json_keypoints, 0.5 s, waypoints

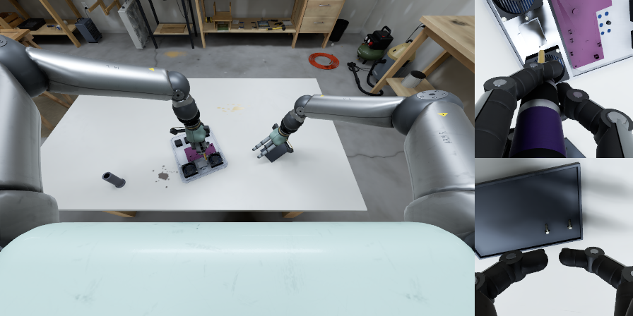R 591 -181 55, 13 18 -98, -52 85 9, 9, tips 0 -15 129, 23 101 131, 0 12 131, -23 103 129. L 526 156 161, 7 -4 -100, 100 0 7, 24, tips 0 9 144, 23 -2 147, 0 -33 146, -23 10 140. Base. Head 0 60. Camera 123 0 750, 49 0 -87, 0 -100 0
{"right": {"points": [575.8, -202.5, 172.2, 598.6, -193.9, 53.8, 583.6, -169.1, 56.3], "thumb": [0.0, -14.6, 129.0], "index": [23.0, 100.6, 131.0], "middle": [0.0, 12.3, 130.9], "ring": [-23.0, 102.6, 129.2]}, "left": {"points": [518.3, 160.1, 281.0, 548.4, 155.7, 162.9, 504.6, 155.9, 159.9], "thumb": [0.0, 8.5, 144.3], "index": [23.0, -1.7, 146.8], "middle": [0.0, -33.0, 146.2], "ring": [-23.0, 10.1, 140.1]}, "base": [0.0, 0.0, 0.000], "head": [-0.002, 1.049]}

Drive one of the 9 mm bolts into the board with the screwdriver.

{"right": {"points": [577.9, -202.3, 171.3, 601.3, -193.8, 53.0, 585.0, -169.5, 55.2], "thumb": [0.0, -14.4, 129.1], "index": [23.0, 103.5, 128.3], "middle": [0.0, 12.2, 131.0], "ring": [-23.0, 102.5, 129.2]}, "left": {"points": [517.5, 159.9, 282.2, 540.2, 155.6, 163.5, 511.0, 155.7, 161.5], "thumb": [0.0, -9.5, 135.2], "index": [23.0, -0.8, 146.4], "middle": [0.0, -5.8, 137.5], "ring": [-23.0, 10.6, 139.8]}, "base": [0.0, -0.1, 0.000]}
